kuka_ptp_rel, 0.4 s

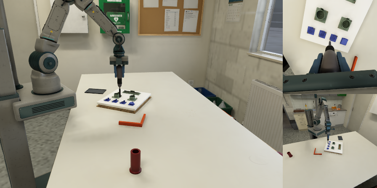R joints -13 22 -34 120 18 43 -85, 462 -116 223, 0 0 -100, 79 -61 0, 34. Torso joints 546. Base. Camera -253 -1186 569, 60 72 -34, 77 -64 2

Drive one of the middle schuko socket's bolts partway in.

PTP_REL {A1 -6.45, A2 1.31, A3 -5.77, A4 -0.07, A5 3.53, A6 0.91, A7 19.45}
GRIP(24.4)
